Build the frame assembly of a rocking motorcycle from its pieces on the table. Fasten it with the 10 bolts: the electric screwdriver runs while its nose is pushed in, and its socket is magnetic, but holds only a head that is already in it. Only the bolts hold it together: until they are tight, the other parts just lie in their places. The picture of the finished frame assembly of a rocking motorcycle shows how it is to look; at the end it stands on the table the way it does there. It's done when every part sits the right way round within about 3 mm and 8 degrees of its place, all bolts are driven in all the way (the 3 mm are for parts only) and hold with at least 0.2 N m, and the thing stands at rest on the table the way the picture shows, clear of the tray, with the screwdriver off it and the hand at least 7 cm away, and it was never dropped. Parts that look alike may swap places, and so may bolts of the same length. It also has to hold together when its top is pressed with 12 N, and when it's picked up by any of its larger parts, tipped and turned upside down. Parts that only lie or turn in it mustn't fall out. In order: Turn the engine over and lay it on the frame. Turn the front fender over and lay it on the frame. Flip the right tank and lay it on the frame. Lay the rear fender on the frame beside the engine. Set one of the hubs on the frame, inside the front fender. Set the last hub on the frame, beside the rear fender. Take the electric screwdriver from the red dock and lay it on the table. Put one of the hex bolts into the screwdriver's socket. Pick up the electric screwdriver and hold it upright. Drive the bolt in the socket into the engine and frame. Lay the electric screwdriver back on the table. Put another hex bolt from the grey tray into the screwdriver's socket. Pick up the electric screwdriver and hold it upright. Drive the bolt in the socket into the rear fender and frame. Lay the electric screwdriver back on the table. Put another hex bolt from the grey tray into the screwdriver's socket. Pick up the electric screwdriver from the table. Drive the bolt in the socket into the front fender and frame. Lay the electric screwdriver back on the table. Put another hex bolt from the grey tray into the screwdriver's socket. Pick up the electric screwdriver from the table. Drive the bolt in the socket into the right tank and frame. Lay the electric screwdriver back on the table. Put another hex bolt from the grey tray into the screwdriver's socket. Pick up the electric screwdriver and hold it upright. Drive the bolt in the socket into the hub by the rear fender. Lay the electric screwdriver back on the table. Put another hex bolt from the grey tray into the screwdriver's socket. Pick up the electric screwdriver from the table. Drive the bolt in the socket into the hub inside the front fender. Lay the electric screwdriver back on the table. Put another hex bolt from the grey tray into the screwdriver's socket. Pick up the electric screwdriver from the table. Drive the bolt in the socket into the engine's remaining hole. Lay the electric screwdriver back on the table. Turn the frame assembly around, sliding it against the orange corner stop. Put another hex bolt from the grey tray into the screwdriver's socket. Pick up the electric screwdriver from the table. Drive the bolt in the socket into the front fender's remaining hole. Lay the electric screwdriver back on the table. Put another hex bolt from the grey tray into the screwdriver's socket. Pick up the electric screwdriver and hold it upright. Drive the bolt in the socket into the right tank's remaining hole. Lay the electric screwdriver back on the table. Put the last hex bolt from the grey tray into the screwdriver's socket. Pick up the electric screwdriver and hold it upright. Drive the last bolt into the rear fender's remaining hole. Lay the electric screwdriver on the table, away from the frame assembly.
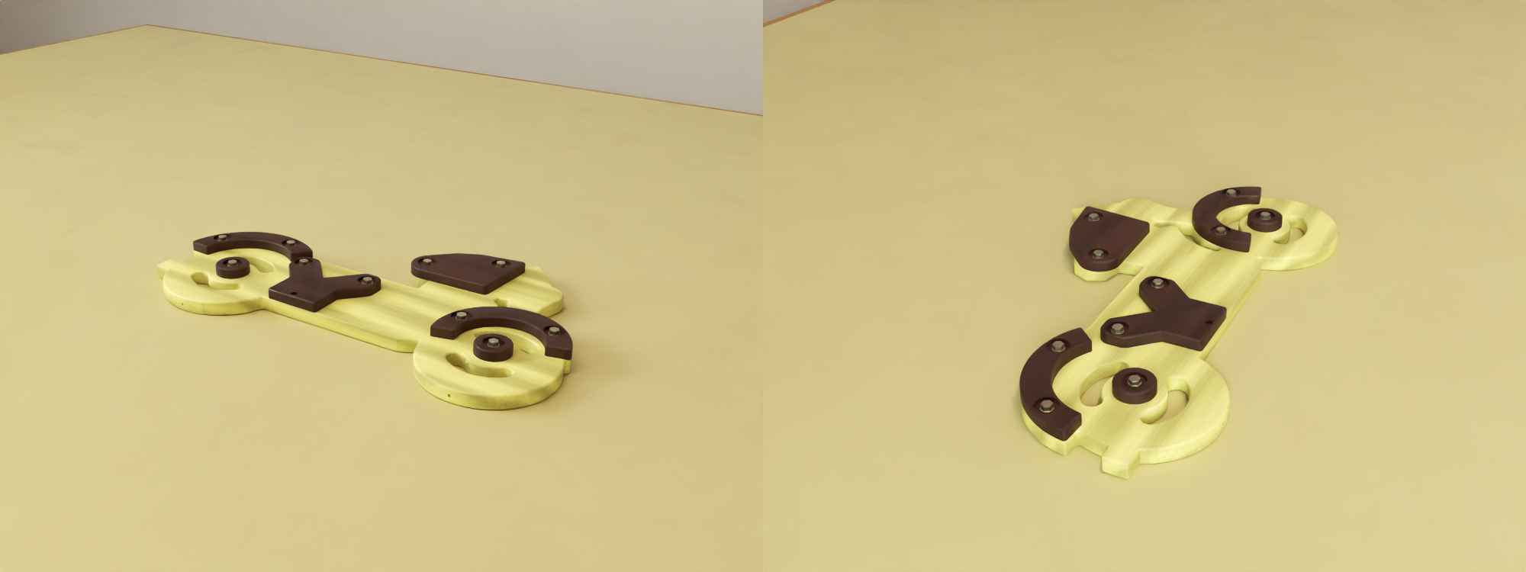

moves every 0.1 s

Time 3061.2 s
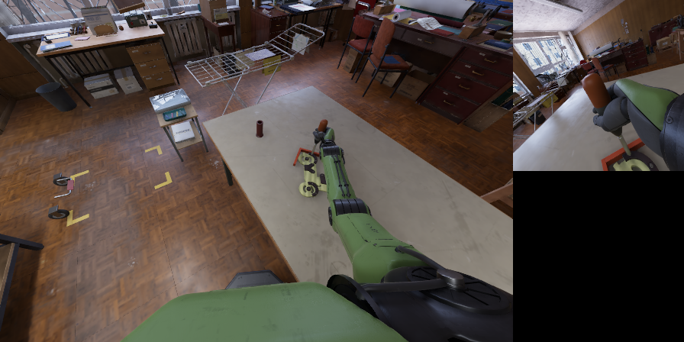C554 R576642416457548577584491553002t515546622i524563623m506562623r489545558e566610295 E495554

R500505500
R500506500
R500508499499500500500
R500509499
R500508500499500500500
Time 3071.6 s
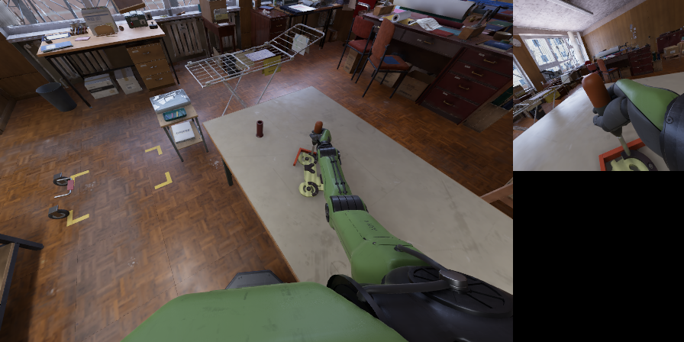C554 R572646417458553574580482558002t515545622i523563623m506561623r489545557e564609298 E495554

R492508498499497494500
R492509499498497494500
R492509499498497495500
R492509498499497495500
R492509498499497494500
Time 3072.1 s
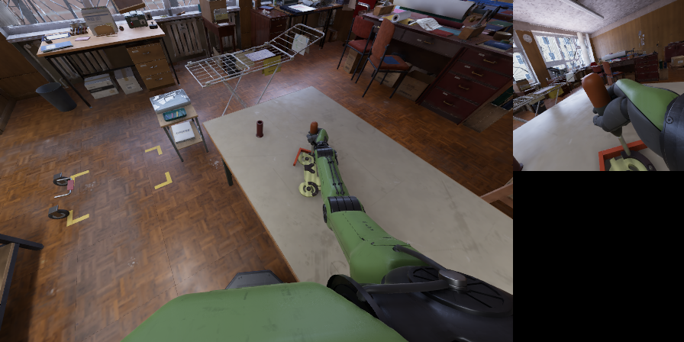C554 R569647416460558571574475562002t515545622i523563623m506561623r489545557e562610297 E495554

R492509498498497494500
R492509499498497494500
R493509499498497495500
R493509498498497495500
R493510498498497494500
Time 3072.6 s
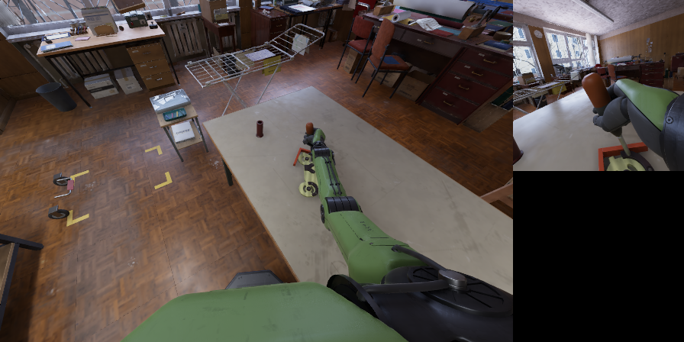C554 R566648416463563568568469566002t515545622i523563623m506561623r489545557e561610297 E495554

R492510498498497494500
R493509499498497495500
R494509498498498495500
R495509498499498496500
R495509498499498496500r500499499
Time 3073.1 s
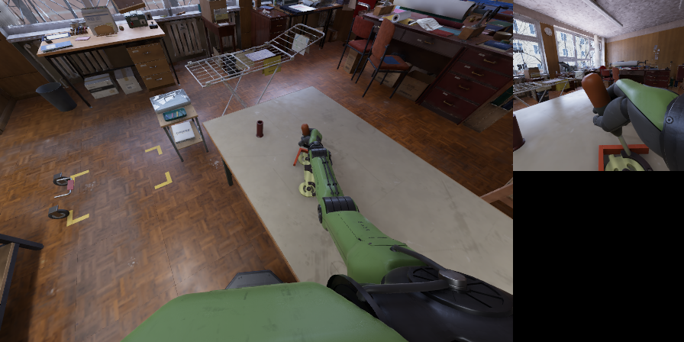C554 R562650416466568565561463570002t515545622i523563623m506561623r489545557e559611298 E495554

R496506498
R498501498t495516492
R498497498499500500500
R497494499t495517492
R495490499
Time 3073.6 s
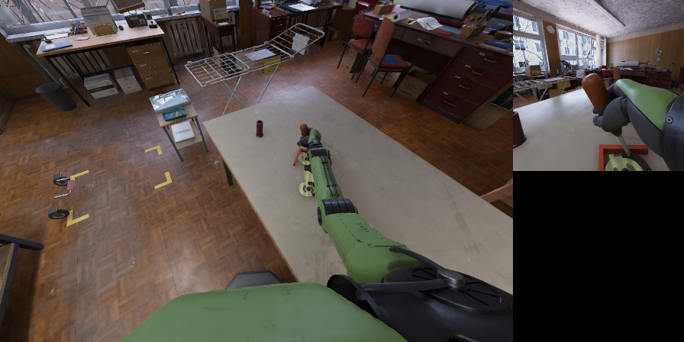C554 R560649415466569564560463571002t515545622i523562623m506561623r489545557e558612296 E495554

R494486499500500500500
R495489499t496518491
hold
R499499500500500500500
Rt496516492
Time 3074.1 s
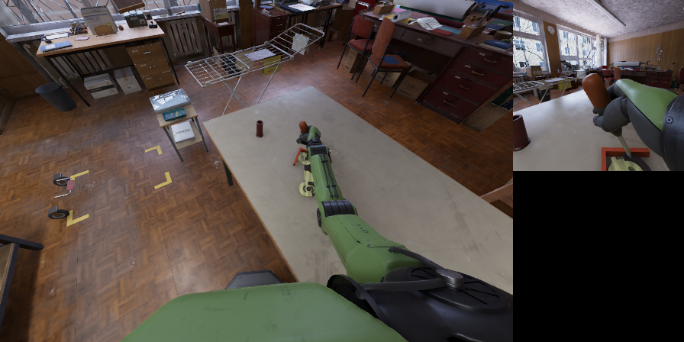C554 R559646415466569564560463572002t515545622i523562623m506561623r489545557e558613295 E495554

Rt496516493
Rt496517492
Rt496518492
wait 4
Rt497519491i500498500
hold
hold
Ri499496499
hold
hold
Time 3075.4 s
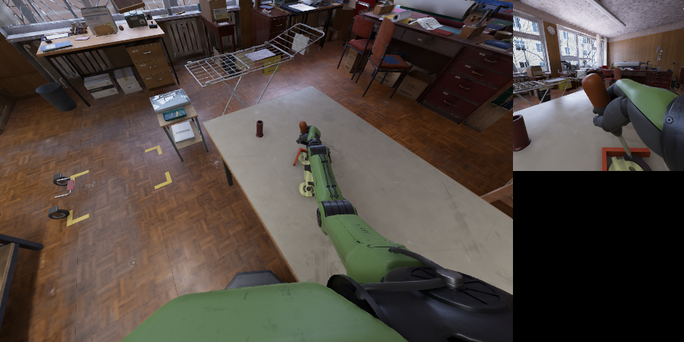C554 R559646415466569564560463572002t515545622i523563623m506561623r489545557e558613295 E495554

hold
hold
hold
hold
hold
hold
hold
Rm500493497
hold
hold
hold
hold
hold
hold
hold
hold
hold
hold
hold
hold
Rt498519491
hold
hold
hold
hold
hold
hold
hold
hold
Ri500497499
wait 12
Rt498519491
hold
hold
hold
hold
hold
hold
hold
hold
hold
hold
Rt499519491
hold
Rm499493496
Rt498519491
hold
hold
hold
hold
hold
hold
R500494499
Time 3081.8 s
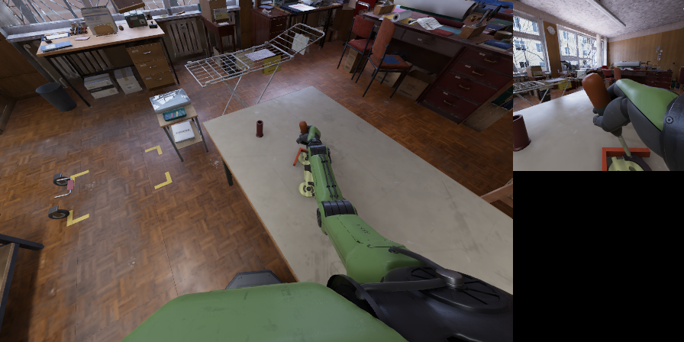C554 R559646415466569564560463572002t515546622i523563623m506561623r489545557e558613295 E495554

R500485499
R500476500503500499500
R500470501509499498500
R500470501512498498500
R500472501512498498500
